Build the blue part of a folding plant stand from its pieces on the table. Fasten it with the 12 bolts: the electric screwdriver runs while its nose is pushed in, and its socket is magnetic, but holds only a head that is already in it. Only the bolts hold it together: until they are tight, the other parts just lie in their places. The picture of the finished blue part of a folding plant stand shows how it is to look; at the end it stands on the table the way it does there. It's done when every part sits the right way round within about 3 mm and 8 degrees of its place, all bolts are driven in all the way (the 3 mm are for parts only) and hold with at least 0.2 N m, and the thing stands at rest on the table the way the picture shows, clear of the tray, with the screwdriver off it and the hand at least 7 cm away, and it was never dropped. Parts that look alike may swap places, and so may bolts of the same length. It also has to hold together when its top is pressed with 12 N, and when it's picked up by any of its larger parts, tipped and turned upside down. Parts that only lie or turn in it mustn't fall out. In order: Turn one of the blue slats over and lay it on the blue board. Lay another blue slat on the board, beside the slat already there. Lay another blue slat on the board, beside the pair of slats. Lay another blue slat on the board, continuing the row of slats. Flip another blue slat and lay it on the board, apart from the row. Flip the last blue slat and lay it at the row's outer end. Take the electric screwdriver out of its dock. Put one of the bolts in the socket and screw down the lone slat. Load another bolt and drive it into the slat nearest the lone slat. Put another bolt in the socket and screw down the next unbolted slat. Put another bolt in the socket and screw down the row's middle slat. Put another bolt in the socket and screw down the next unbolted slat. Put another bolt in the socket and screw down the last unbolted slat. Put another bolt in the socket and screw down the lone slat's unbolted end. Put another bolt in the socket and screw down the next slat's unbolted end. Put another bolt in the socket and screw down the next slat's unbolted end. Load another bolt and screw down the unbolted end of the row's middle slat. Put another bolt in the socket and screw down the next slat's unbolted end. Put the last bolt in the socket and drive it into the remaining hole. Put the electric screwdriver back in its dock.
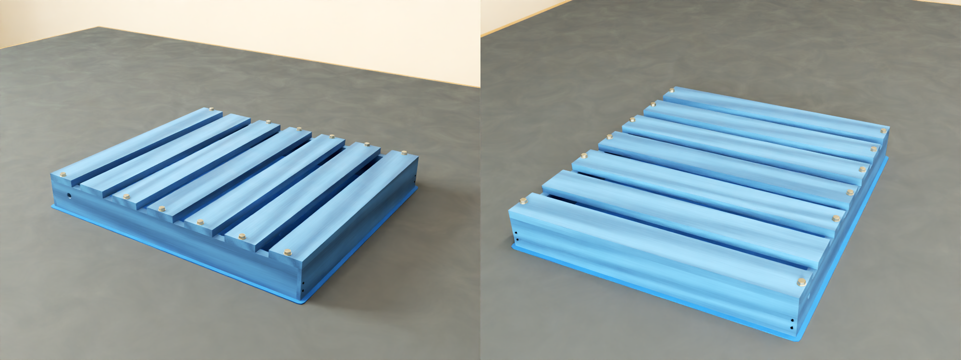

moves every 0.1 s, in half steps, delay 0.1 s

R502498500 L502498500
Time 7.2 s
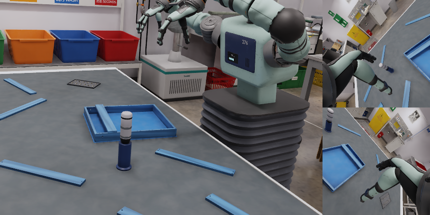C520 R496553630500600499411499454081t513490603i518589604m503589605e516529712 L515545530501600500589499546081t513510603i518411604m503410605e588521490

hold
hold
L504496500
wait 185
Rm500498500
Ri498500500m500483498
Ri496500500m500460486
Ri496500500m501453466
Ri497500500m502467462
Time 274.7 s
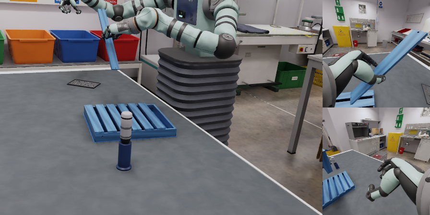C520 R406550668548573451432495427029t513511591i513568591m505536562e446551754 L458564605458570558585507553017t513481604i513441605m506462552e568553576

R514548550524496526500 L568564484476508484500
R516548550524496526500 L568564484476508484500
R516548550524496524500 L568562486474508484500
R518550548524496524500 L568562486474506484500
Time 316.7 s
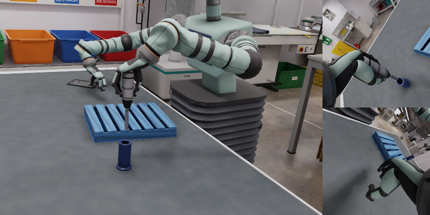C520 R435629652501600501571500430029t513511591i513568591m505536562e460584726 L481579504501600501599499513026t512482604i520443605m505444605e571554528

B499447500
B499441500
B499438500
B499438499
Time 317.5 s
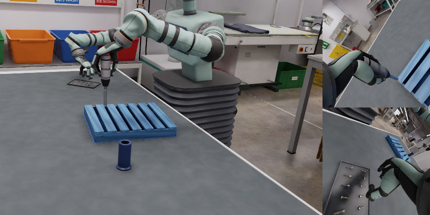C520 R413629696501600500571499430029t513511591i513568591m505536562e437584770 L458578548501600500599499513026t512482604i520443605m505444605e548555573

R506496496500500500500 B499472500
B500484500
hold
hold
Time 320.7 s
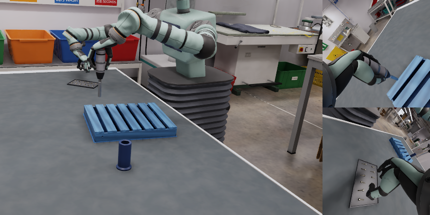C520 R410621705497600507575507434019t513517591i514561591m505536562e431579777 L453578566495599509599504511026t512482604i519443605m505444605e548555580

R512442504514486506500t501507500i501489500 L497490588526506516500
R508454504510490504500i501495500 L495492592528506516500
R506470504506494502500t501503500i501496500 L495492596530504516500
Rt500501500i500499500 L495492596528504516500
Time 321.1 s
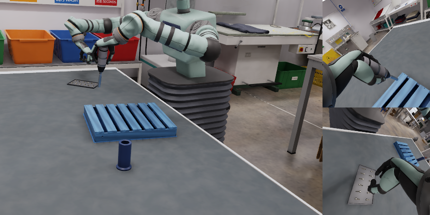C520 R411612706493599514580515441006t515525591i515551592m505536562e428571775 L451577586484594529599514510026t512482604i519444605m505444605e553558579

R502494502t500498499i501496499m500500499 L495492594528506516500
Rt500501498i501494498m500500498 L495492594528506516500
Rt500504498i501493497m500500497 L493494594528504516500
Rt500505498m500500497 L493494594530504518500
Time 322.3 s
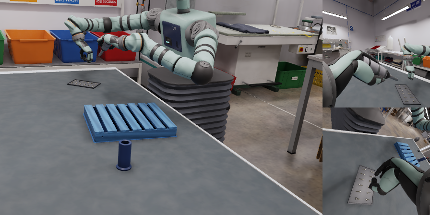C520 R411611706492599515580515442002t515529591i515550592m505536562e428571775 L446574647462551577589542517026t511482604i520444605m505444605e547585586

L502496532510502506500
L502496516
L502496506t504475493
hold
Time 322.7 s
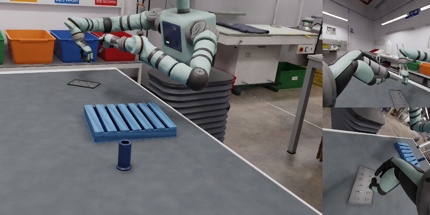C520 R411611706492599515580515442002t515529591i515550592m505537563e428571775 L446574652461546580588543518026t511482604i520444605m505444605e545590588

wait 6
R502498502
R500506500498502500500 Lt505475492
R496516500494504498500
R492532500490508494500
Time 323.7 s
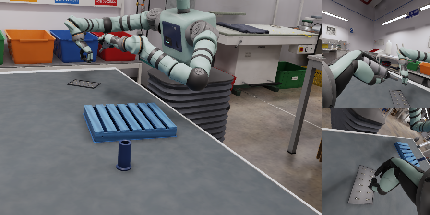C520 R411613706493599514579514441002t515529591i515550592m505537563e429572776 L446574652461546580588543518026t512482604i520444605m505444605e545589588

R490546500488512494500
R488554498486514494500
R488552498484514494500 Li498514495
R492538498488510496500
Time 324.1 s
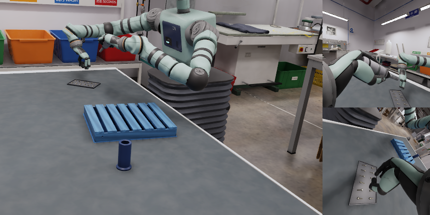C520 R408624705499600504574504433002t515529591i515550592m505537563e432582777 L446574652461546580588543518026t513482604i520444605m505444605e545589588

R496522500494506498500
R500508500 Lt503475493
R502500500498500500500
hold
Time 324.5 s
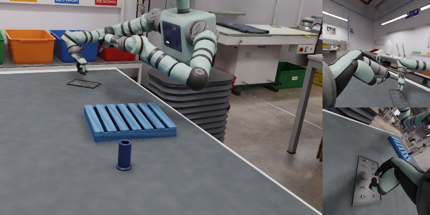C520 R407629705501600500571499430002t515529591i515550592m505537563e433584777 L446574652461546580588543518026t512482604i519444605m505444605e545589588

Li498513496
Lt503475492
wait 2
R502498500
R502504500500498500500
R504512502500494500500
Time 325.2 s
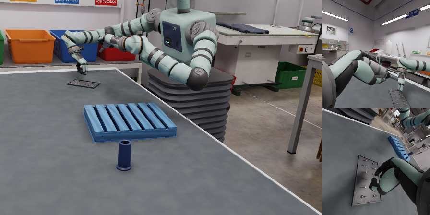C520 R407629705501600499571499430002t515529591i515550592m505537563e433584776 L446574652461546580588543518026t512482604i519444605m504444605e545589588

R506522502500488502500
R506532502500486502500
R506532502500490500500
R504526502502494500500
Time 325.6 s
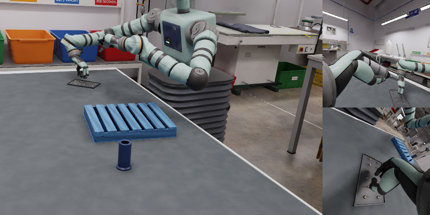C520 R408636705501600500577499436002t515529591i515550592m505537563e434588774 L446574652461546580588543518026t512482604i519444605m504444605e545590588

R504516502
R504508502
R502504502
R502502500
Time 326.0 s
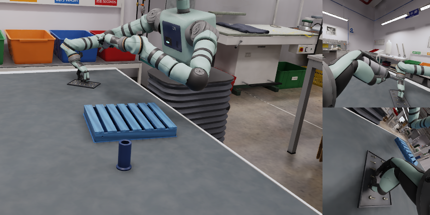C520 R408639705501600501578499438002t515529591i515550592m505537563e434589773 L446574652461546580588543518026t512482604i519444605m504444605e545589588

R502500500
hold
L502496502
Lt502475493
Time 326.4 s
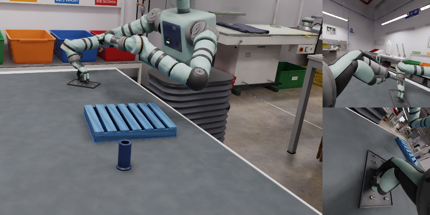C520 R408640705501600501578500438002t515529591i515550592m505537563e434589773 L446574652461546580588543518026t512482604i519444605m504444605e545590588

hold
hold
R502500502t500502500i500499500
Rt500505500i500495500
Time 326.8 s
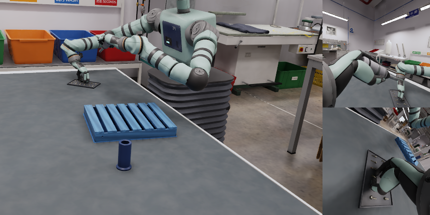C520 R408640705501600500578499438002t515529591i515550592m505537563e434589773 L446574652461546580588543518026t511483604i519444605m504444605e545590588

Lt504475492
Rt500504500i500496501
Rt500503500i500496500
Rt500499500i500500501
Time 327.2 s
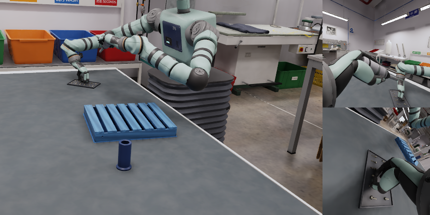C520 R408640705501600500578499438000t515533591i516545592m505537563e434589773 L446574652461546580588543518026t511482604i519444605m504444605e545590588

Rt500501498i500498498m500500499
Rm500500497
Rt500503499i500498499
Rm500500497
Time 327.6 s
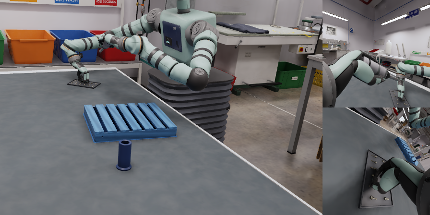C520 R408640705501600501578499438000t515533590i516545591m505537561e434589773 L446574652461546580588543518026t511482604i519444605m504444605e545590588

R502494502m500500497 L504496502498502502500
R502490500 L504498504496504506500
R502484500 L506500506492506510500
R504476500500502498500 L508502508486510514500
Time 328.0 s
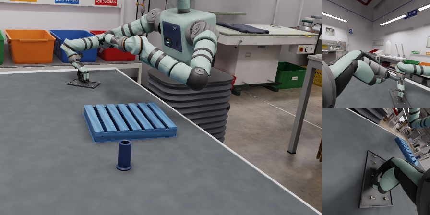C520 R408639705501600501578500438000t514534590i516545592m505537558e434588773 L446574652461547579587546515026t512482604i519444605m504444605e546589588

R506474498500508494500t501501499 L512504510482514518500
R510476494502514490500 L512504512478516522500
R514480490504520486500 L512504512478516522500
R516486488506524480500 L512504512478516522500
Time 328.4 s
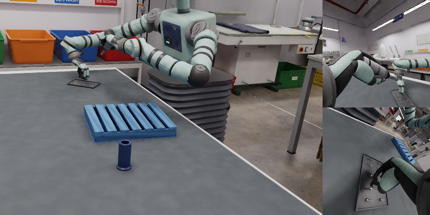C520 R410634704507600502573496432000t515534590i516545591m505537557e433587774 L448576654462553576580560498026t512482604i519444605m504444605e546586586

R518488486506526478500t500502499 L512506514478516522500
R518488484506528478500 L512506514478518522500
R520488486506528478500 L512504512478518524500
R520488486506528478500 L512506512478516524500
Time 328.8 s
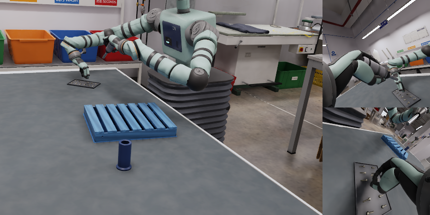C520 R414632701524597504556489418000t515534590i516544591m505537557e433587774 L451579657462559571568570477026t512482604i519444605m504444605e545593590

R518488486506528478500 L512506512478516522500
R518488486506528478500 L514506512478516522500
R520488486506528478500 L514506512478516522500
R520490486506528478500 L512506512478518522500
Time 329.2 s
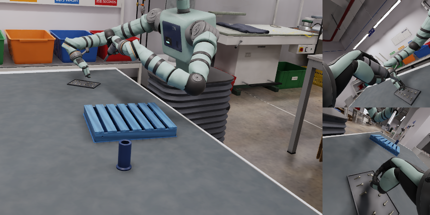C520 R418630697541591502535486407000t515534590i516544591m505537557e434587775 L453581659460564565551575458026t512482604i519444605m504444605e544597593

R520490486504528478500 L512504512478518522500
R520490488504528478500 L512504512478516522500
R520490488506526478500 L512506514478516522500
R520488488506526478500 L514506512478516522500
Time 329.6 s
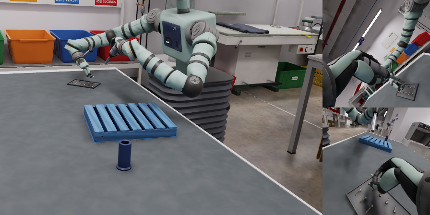C520 R423628694555583495512487402000t515534590i516544591m505537557e435589778 L455584661457568559531573439026t512482604i519444605m504444605e541600595

R520488486506528478500 L514506510478516522500
R520490486506528478500 L514506512478518520500
R520490488506528478500 L512506512478518520500
R520490488506528478500 L512506512478516522500
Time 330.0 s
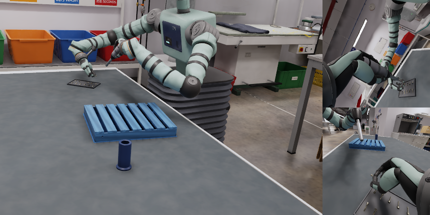C520 R428626691567573486489492401000t515534590i516544591m505537557e437589782 L458587663453570554510565425026t513482604i519444605m504444605e539600596

R520490488506528478500 L514504512478516522500t501475493
R520490488506528480500i501498499 L514504512478516522500
R520490490504526480500 L514506512478516522500
R518490492504522482500 L512508512478518522500
